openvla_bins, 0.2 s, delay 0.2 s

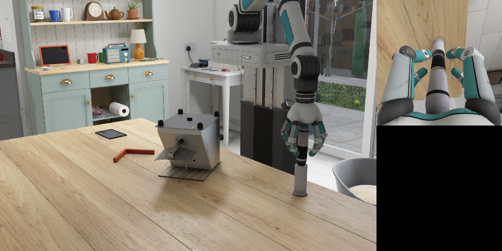R 358 72 1394, 3 97 24, 87 9 -48, 59, tips 0 -38 147, 35 -11 147, 22 30 146, -22 30 146, -36 -11 147. Base. Camera 571, -2 -97 -24

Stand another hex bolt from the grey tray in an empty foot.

127 98 120 128 128 128 113 128 128 128 128 128 128 128 128 128 128 128 128 128 128 128 128 128 128
